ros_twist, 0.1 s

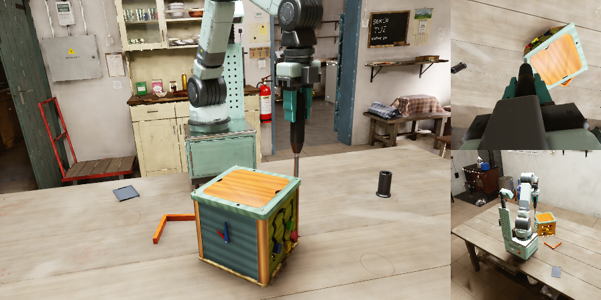R 446 140 366, -1 -1 -100, 36 -93 0, 35. Camera 1130 -139 536, -94 14 -33, 16 98 -6

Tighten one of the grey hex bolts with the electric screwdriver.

twist: {linear: {x: 0.000, y: 0.000, z: 0.000}, angular: {x: 0.00, y: 0.00, z: 0.00}}
gripper: {position: 0.025}
